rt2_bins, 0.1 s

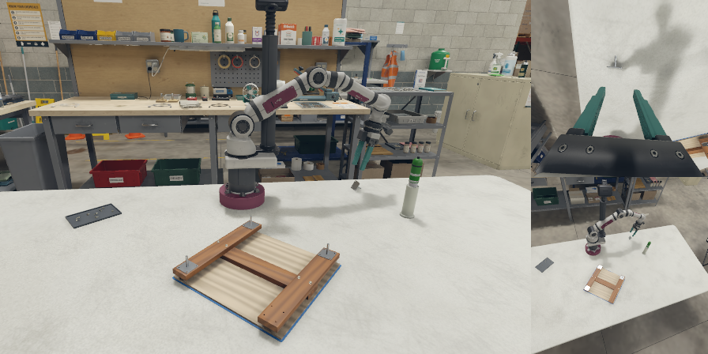R -40 466 875, 0 -23 -97, 100 9 -3, 52. Camera 1093 -66 1278, -92 13 -36, 13 99 2

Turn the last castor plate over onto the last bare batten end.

0 125 130 119 129 128 129 91
